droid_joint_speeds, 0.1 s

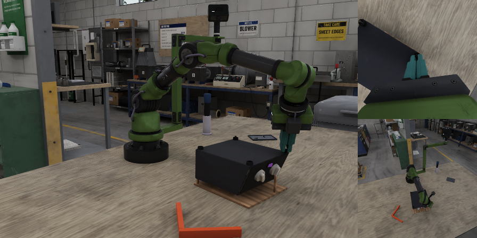R joints 12 53 14 52 -25 108 21, 520 24 135, -21 37 -91, 85 52 1, 6. Camera 821 -805 378, -62 76 -20, 77 64 0

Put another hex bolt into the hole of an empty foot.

[0.01, 0.04, 0.01, -0.03, 0.01, 0.02, -0.02, 0.96]
